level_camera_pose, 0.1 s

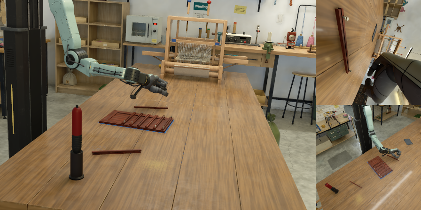R 90 483 1903, 90 43 6, -6 0 100, 0, tips 22 42 128, 25 71 130, 8 52 89, -14 48 80. Base. Camera 566, 2 28 96, 100 -7 0
R523621726590543506494500600000t500500500i500500500m500500500r500500500 B500500500

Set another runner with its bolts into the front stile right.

R522619726589545506493499600000i499500500
